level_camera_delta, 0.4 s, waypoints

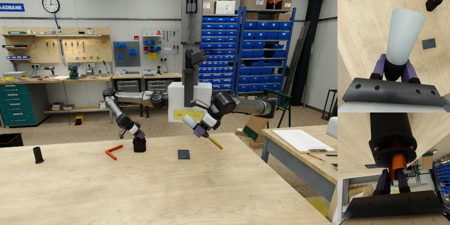R -190 574 1233, 64 74 22, -32 -1 95, 20. L 134 360 813, -54 82 21, 36 0 93, 37. Base. Camera 689, 0 32 95, 100 1 0

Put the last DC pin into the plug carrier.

R499509499500500500480 L500499500500500500463 B500500500
